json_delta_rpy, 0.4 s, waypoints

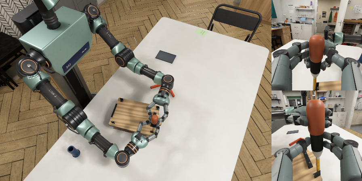R 680 -97 207, 19 98 -2, 98 -19 1, 22, tips 0 -20 144, 12 20 146, -12 20 146. L 680 -84 252, 16 -99 -2, -99 -16 1, 28, tips 0 22 145, 12 -23 146, -12 -22 146. Base. Camera 831 -444 1088, -32 46 -83, 86 51 -5

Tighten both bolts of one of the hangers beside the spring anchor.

{"right": {"position": {"x": -0.2, "y": -0.3, "z": -4.7}, "rotation": {"roll": -0.1, "pitch": 0.1, "yaw": 0.0}, "grip": 0.06, "thumb": {"thumb_x": 0.0, "thumb_y": 30.1, "thumb_z": -15.9}, "index": {"index_x": 0.0, "index_y": -27.4, "index_z": -11.9}, "middle": {"middle_x": 0.0, "middle_y": -26.8, "middle_z": -12.0}}, "left": {"position": {"x": -0.3, "y": -0.3, "z": -3.5}, "rotation": {"roll": 0.0, "pitch": 0.1, "yaw": -0.1}, "grip": 0.10, "thumb": {"thumb_x": 0.0, "thumb_y": -31.1, "thumb_z": -15.5}, "index": {"index_x": 0.0, "index_y": 23.7, "index_z": -8.8}, "middle": {"middle_x": 0.0, "middle_y": 24.7, "middle_z": -9.7}}, "base": {"forward": 0.0, "left": 0.1, "turn_left": 0.0}}
